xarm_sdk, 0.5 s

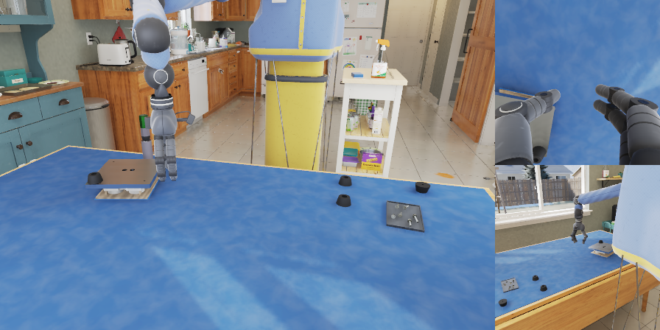R 949 -215 134, 0 0 -100, 91 42 0, 61, tips 0 -43 176, 15 41 178, -15 41 178. Base. Camera 1787 249 522, -89 -24 -38, -26 97 0
arm.set_servo_cartesian([949.4, -214.9, 133.7, 179.9, 0.0, 115.1])
arm.set_gripper_position(341)
arm.move_thumb(0.0, -42.6, 176.3)
arm.move_index(15.2, 41.0, 177.7)
arm.move_middle(-15.2, 40.9, 177.6)
base.move(0.0, 0.0, 0.0)

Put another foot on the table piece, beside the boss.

arm.set_servo_cartesian([949.0, -217.6, 133.3, 179.9, -0.2, 115.1])
arm.set_gripper_position(344)
arm.move_thumb(0.0, -42.9, 176.3)
arm.move_index(15.2, 41.4, 177.8)
arm.move_middle(-15.2, 41.2, 177.7)
base.move(-0.3, 39.2, 0.0)
